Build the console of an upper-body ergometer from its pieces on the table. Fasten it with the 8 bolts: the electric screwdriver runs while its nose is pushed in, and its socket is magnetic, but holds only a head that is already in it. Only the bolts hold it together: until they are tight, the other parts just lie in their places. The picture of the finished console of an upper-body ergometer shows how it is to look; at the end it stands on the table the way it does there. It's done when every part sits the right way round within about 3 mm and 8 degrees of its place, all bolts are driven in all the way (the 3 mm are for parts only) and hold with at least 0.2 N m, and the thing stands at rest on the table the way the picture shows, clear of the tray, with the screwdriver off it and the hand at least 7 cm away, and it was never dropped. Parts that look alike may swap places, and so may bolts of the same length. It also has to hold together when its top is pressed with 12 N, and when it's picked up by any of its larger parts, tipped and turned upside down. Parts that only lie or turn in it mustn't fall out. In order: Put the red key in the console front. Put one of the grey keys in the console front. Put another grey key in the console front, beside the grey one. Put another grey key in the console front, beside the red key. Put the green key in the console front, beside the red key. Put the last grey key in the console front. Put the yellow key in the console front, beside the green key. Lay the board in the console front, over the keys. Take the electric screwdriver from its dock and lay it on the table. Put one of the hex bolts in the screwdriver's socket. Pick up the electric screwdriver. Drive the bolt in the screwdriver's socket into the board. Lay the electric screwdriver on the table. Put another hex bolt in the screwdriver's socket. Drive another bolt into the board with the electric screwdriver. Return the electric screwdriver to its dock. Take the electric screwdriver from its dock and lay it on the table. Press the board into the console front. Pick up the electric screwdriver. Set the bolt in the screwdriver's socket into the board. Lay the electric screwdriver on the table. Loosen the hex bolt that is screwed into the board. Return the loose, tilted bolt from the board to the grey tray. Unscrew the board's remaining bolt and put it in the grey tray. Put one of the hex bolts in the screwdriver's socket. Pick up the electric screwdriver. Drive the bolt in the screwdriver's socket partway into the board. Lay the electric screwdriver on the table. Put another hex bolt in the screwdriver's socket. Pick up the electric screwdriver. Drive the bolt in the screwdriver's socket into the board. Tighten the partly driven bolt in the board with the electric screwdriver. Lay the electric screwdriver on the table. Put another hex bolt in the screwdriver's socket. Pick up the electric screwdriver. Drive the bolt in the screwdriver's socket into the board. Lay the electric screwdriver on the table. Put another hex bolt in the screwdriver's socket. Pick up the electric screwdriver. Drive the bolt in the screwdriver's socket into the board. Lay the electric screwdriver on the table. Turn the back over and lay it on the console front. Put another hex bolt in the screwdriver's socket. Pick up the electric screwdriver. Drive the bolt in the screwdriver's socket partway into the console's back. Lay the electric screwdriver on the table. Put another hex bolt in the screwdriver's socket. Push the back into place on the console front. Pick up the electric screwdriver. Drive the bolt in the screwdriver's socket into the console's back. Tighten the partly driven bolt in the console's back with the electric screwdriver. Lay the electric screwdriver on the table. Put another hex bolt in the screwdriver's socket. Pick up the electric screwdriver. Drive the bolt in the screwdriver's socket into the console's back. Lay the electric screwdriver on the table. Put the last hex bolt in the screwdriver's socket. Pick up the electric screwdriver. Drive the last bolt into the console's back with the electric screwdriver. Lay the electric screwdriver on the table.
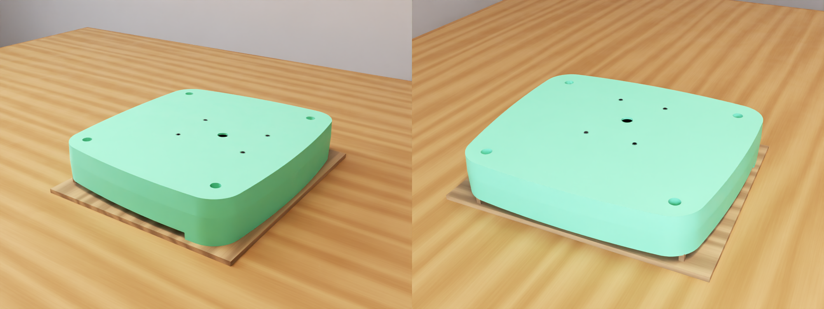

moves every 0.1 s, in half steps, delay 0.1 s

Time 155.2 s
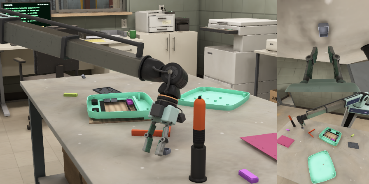C513 R507612527472589464579500438034e504555560

R506486504517464511500
R507494506525448516500
R507502506528440517500
R507502508528436517500
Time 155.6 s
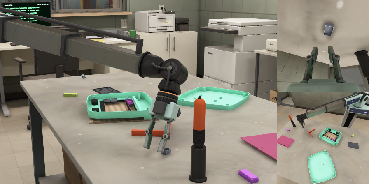C513 R508610528474591467590511459034e504552560

R508502510527436515500
R508500510527434515500
R506502510525434514500
R506502509525434514500
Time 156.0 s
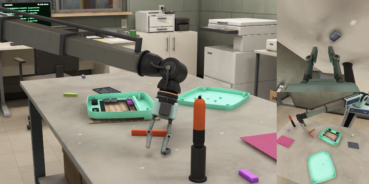C513 R509610529478594473597523499034e503551558

R507500508524434512500
R509500507524432512500
R510500509523432510500
R508500510523432510500
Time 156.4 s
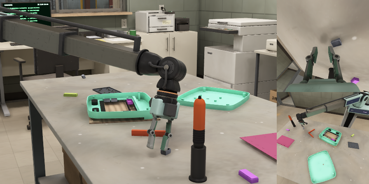C513 R510610530481595477590527535034e502550557

R508500510523432508500
R507500508521432509500
R509500507520430507500
R509500507520430507500
